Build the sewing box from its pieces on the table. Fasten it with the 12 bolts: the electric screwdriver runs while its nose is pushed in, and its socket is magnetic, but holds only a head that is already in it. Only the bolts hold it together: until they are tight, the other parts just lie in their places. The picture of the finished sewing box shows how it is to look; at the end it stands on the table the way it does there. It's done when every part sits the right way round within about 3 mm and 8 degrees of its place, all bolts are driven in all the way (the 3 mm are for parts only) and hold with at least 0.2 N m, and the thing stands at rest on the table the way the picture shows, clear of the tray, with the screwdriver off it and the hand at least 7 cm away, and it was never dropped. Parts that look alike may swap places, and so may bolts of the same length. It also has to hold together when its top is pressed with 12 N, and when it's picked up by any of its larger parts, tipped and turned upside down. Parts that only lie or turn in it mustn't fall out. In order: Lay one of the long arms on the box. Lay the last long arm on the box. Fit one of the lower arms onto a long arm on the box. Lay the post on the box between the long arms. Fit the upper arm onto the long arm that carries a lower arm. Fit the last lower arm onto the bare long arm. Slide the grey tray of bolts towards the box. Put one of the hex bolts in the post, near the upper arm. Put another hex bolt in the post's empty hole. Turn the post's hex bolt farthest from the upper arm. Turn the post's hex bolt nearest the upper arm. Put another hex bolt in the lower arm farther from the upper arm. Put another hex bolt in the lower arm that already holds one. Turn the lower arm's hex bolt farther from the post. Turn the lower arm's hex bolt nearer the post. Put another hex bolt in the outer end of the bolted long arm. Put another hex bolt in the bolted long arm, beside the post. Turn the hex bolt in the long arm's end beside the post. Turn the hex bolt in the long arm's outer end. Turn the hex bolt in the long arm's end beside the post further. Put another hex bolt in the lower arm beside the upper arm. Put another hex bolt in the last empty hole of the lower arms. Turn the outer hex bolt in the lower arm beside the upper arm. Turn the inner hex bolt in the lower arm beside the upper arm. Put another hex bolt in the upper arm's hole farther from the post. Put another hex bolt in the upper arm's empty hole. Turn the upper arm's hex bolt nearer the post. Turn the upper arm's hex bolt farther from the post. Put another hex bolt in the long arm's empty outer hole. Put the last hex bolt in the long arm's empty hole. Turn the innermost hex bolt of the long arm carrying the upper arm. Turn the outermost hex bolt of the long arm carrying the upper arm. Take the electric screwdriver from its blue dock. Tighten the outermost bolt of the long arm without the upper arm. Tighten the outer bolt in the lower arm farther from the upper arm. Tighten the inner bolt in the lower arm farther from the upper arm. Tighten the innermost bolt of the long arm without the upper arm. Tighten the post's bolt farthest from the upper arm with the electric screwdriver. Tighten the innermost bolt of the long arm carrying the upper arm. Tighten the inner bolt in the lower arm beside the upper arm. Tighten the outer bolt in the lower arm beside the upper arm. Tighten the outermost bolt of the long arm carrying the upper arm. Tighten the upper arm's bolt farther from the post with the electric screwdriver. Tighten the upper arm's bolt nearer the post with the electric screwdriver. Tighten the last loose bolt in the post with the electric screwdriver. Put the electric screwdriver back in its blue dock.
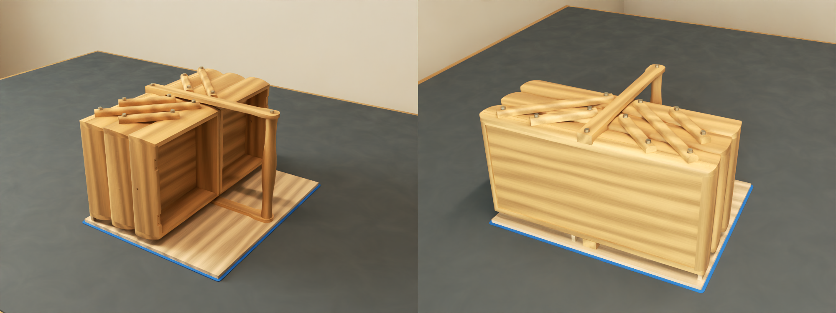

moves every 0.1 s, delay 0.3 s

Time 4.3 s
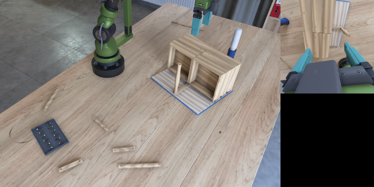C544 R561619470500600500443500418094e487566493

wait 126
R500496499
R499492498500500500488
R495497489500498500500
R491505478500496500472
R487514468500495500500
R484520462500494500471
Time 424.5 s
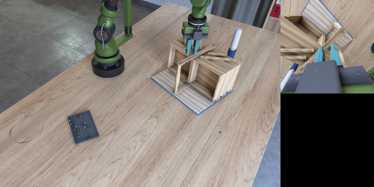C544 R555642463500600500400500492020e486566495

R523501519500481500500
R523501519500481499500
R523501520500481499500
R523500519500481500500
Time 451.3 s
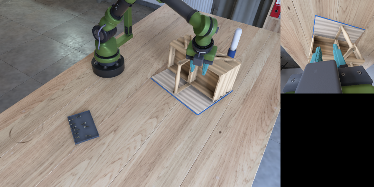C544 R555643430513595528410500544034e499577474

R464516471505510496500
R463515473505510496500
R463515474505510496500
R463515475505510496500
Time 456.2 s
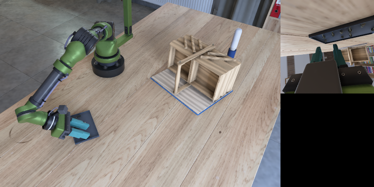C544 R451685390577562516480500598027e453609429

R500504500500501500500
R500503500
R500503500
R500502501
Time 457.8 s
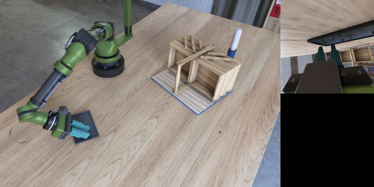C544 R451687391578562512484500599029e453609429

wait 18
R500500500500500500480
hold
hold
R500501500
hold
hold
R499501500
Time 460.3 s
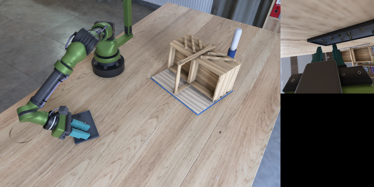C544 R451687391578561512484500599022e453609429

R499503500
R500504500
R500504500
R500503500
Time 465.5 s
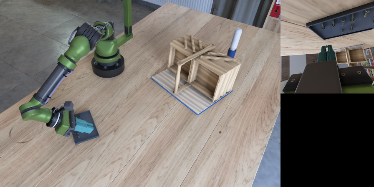C544 R456681391573565521471501596006e457604431

R520494502497482505500
R521493502496482505500
R521493501496482505500
R521493501496482504500
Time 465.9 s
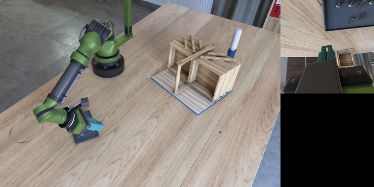C544 R465678392560572536447502585006e465603432

R521492502496482504500
R521492502495482504500
R520492502495482503500
R520493503495482503500
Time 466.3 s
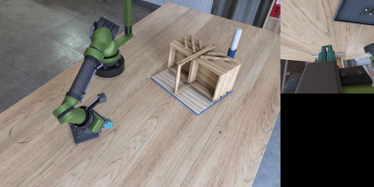C544 R474675392543578545426502567006e472600434

R521493503495482502500
R521492503494482502500
R521492504494482502500
R521492504494482502500
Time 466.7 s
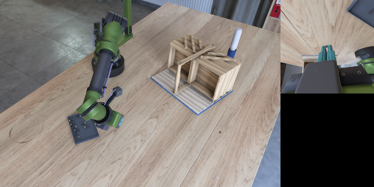C544 R482672394526583549411502545006e479597438

R521492504494482501500
R521493504494482500500
R521493505494482500500
R521493506494482500500
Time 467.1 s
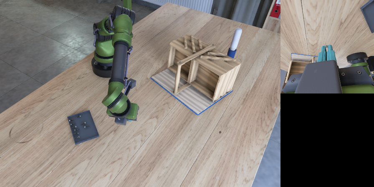C544 R491668395511588546402502519006e486594443

R521492506494482500500
R521492506494483499500
R521492506494483498500e510492516
R521493507495482498500
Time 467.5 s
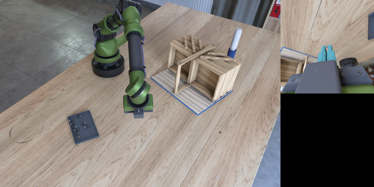C544 R500665397499592539400503492006e491590449

R521493508495482498500
R520493508494482497500
R521493508494482497500
R521492509495482497500
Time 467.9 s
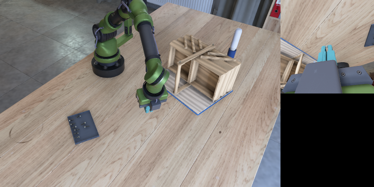C544 R509662400492595530406503466006e495586456

R521492510496482497500
R521492509496482496500
R522493510496482495500
R521493511496482495500
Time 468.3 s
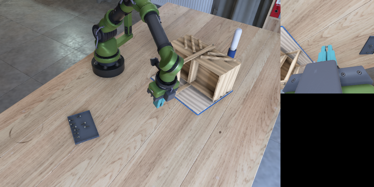C544 R518659404489598519419503442006e496582462

R521492512496482495500
R521492512496483495500
R521492513497483495500
R520491514498482494500
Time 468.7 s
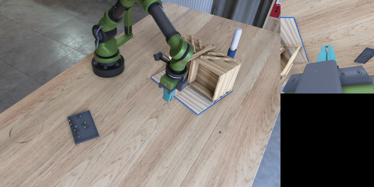C544 R527655408492599511438503422006e496578468

R520490515498482494500
R520491515498482494500
R520492516498482494500
R519492517499482494500
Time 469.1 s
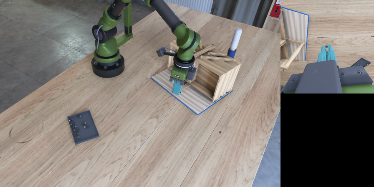C544 R536652414498600504460503408006e494575473

R519493518499482494500
R519493518500482494500
R519492518500482494500
R519490518501482494500
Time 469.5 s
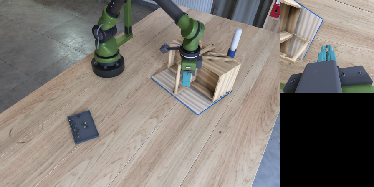C544 R545648420506600502487503401006e491572476

R519491519501482494500
R518492520502482494500
R517493521502483494500
R516494521502483494500
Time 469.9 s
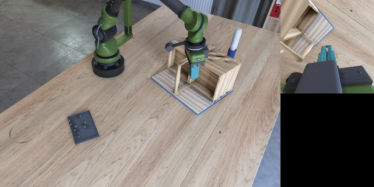C544 R553645428514599505514503401006e490571478

R515494521503482494500
R515495521503482494500
R514496521503482495500
R514497523504482495500
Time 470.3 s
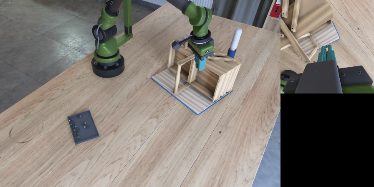C544 R560642437520597512540503408006e489570479

R513497524505482495500
R512498524505482496500
R511498524504482496500
R511499524505482496500
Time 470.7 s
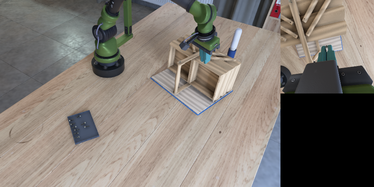C544 R566640446523595522563503422006e490571477

R511498524505482496500
R510498524505482497500
R510498524505483497500
R509501523506483497500
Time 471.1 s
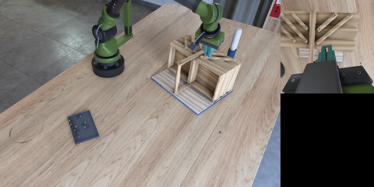C544 R571639457521591535582503442006e493573476

R508503520505486497500
R505507512503492498500
R502508505501497499500
R500506501500499500500
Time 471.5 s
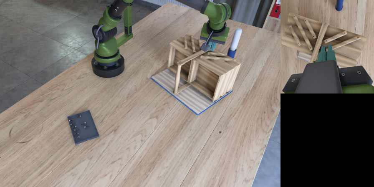C544 R576638467515587547594502466006e497577473

hold
hold
hold
hold
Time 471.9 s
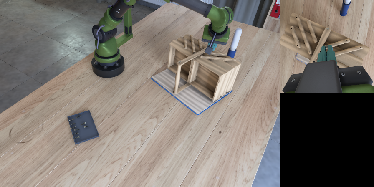C544 R577641470513586550596502473006e499578472

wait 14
R500503500
R500506501e503500503
R500507501
R500506501
R500505500
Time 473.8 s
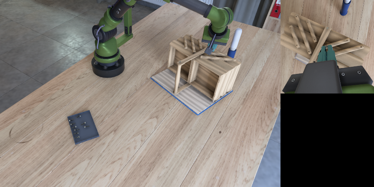C544 R577642470513586550596502473006e499579472

R501505500
R500504500
hold
R500501500
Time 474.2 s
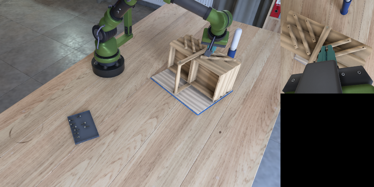C544 R577644470513586550596502473006e500579473

hold
hold
hold
hold
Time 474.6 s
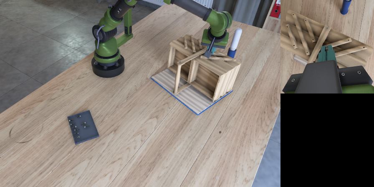C544 R577645470513586550596502473006e500579473

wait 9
R499500500501500500500
R499501500
hold
R500502500
R500502500
R500502501
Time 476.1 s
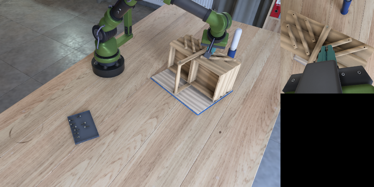C544 R577646470513585551596502473006e500579472

hold
hold
R500500500
hold
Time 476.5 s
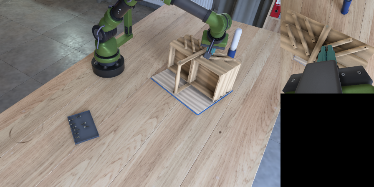C544 R577646471513585551596502473006e500579472

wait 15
R500501500500501500500
R499501500499503500500
R499501500499503500500
R500501500
R500502500
hold
